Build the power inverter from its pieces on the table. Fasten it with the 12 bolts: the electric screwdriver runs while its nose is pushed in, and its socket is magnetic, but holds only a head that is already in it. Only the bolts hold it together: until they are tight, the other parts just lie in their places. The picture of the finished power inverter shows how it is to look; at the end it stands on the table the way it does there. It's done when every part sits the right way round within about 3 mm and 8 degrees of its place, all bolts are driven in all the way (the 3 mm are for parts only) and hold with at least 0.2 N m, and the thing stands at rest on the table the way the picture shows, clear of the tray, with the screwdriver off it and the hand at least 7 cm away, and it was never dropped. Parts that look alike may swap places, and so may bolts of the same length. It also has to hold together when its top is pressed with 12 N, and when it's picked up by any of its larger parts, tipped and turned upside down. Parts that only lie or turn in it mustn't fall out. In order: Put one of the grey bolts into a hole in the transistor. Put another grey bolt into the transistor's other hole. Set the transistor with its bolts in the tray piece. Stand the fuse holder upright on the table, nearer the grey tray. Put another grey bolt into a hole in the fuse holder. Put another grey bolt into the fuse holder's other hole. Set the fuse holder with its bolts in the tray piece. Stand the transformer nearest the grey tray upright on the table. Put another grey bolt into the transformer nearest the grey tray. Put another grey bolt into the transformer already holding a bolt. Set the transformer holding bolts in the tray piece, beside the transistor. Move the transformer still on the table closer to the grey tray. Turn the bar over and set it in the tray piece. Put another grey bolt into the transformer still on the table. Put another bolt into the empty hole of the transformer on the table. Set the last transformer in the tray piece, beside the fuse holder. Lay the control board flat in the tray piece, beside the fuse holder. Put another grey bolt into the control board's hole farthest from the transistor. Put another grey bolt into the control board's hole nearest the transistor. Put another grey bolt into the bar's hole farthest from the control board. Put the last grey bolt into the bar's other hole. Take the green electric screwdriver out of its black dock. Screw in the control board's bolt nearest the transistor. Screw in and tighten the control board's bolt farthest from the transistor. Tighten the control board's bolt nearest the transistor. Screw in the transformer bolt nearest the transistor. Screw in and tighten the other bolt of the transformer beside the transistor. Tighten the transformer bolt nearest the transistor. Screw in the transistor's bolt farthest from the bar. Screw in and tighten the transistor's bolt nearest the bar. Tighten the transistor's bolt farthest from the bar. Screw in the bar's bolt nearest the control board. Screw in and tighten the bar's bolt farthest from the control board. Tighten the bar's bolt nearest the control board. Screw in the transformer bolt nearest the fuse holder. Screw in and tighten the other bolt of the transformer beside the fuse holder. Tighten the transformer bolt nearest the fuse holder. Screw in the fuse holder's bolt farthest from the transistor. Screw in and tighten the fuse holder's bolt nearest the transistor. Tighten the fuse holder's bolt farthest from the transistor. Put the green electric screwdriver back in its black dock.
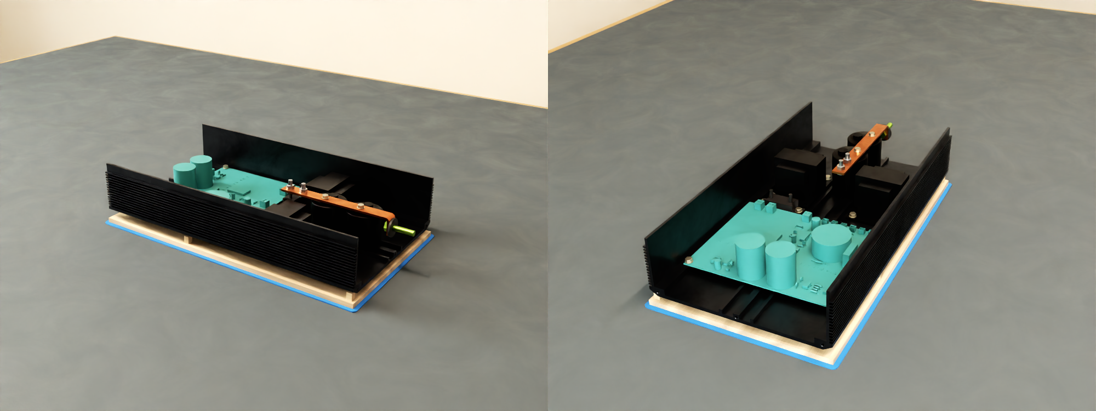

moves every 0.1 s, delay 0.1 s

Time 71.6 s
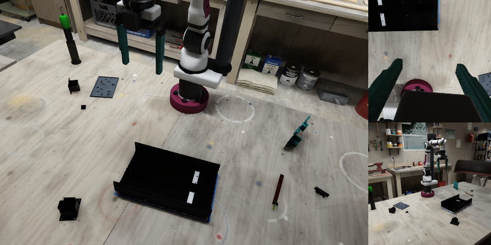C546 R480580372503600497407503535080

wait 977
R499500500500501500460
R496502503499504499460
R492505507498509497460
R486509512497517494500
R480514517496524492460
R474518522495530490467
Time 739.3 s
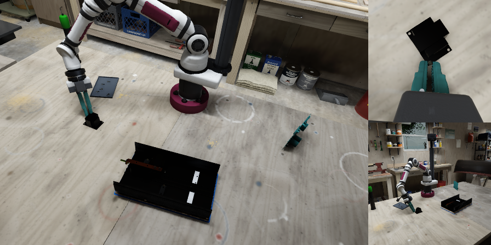C546 R420666412523591467413504450006

R500500499504500503500
hold
hold
hold
R500500499500500500500
hold
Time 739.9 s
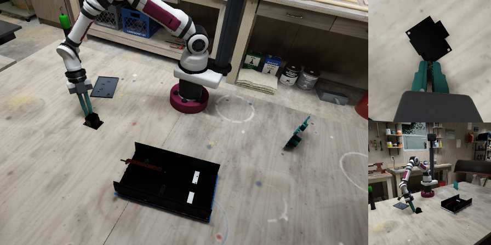C546 R420666412520594472413504451006

hold
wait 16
R500499500500500500514
R500499500500500500504
hold
hold
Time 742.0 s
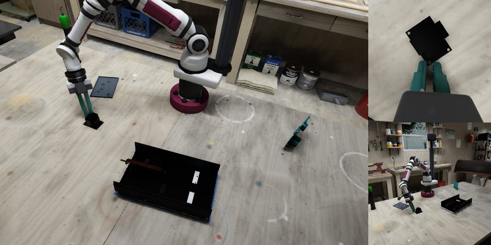C546 R420666412520594472413504450017

hold
hold
hold
hold
hold
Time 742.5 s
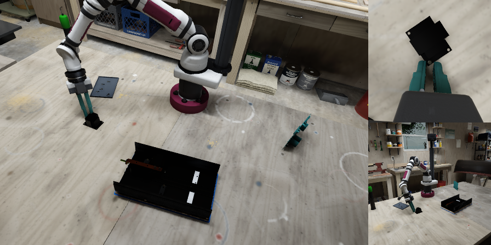C546 R420666412520594472413504450010

hold
hold
hold
hold
hold
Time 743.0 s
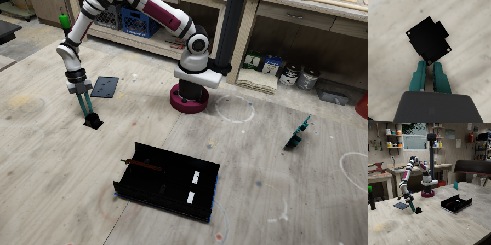C546 R420666412520594472413504450010

hold
hold
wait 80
R500498500
R501496500500501499507
R504493503499506497500
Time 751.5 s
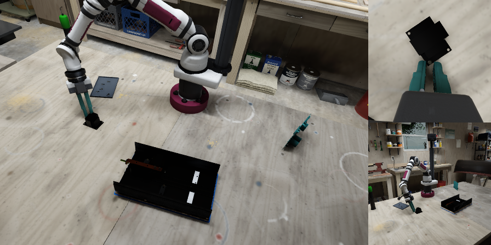C546 R420665412521594472413504451013

R508491506499512494500
R513491510499519491500
R517493512498526487500
R519495514498532484500
R519496515498534483500
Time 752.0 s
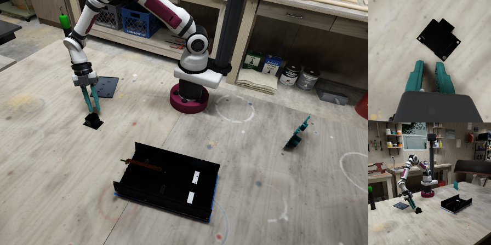C546 R427661417524588460403520488017

R517496514498534482500
R515497514497534481500
R515497513497534481500
R514497513497534481500
R512497512497533480500
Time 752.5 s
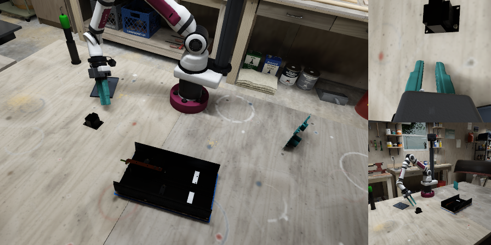C546 R435659424519578440426551543017

R511497511496533480500
R510498511495532480500
R509499511495532479500
R507499510494532479500
R506499509494531479500
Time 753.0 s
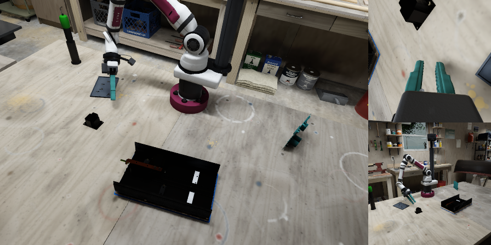C546 R439657429504566425485575565017

R505499510493531479500
R504499510492531478500
R503499510492531478500
R502499510491530478500
R501500510490530478500
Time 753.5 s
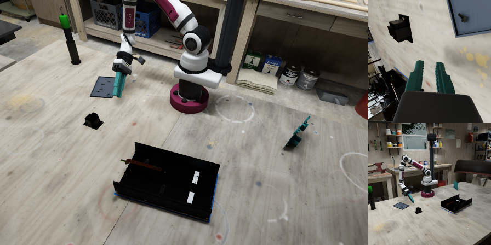C546 R441657435482556419549576542017

R499501510489530478500
R497501511488530479500
R497501511488529479500
R495502512487529479500
R493502513486529479500
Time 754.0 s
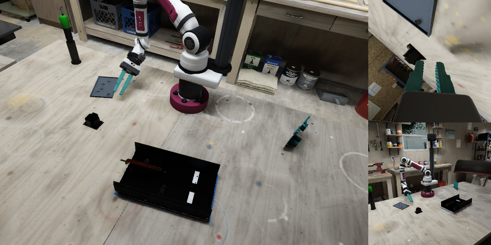C546 R440658442459549423585552488017

R491502513485529479500
R490502514485528480500
R488503515486527481500
R487504514487524484500
R489503511490518488500
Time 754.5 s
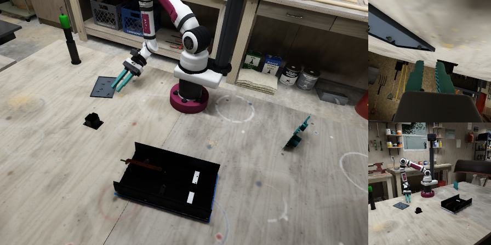C546 R435660450440548436576511437017

R492502508494512493500
R495501504497506497500
R498500501499502499500
R500500500
hold
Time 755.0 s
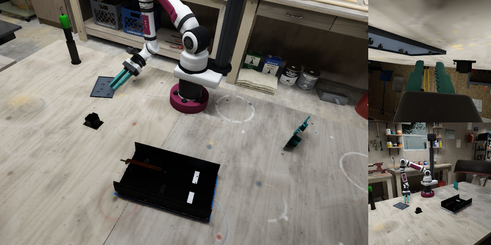C546 R432661452436548440569502428017

hold
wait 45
R499500500500500500493
R498501499
R497503497
R495505494500499500500
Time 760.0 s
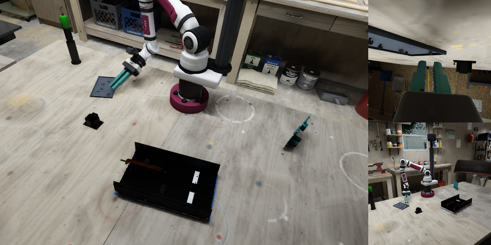C546 R432661452436548440569502428010

R494505493
R493506493
R494506494
R495505496
R497504498
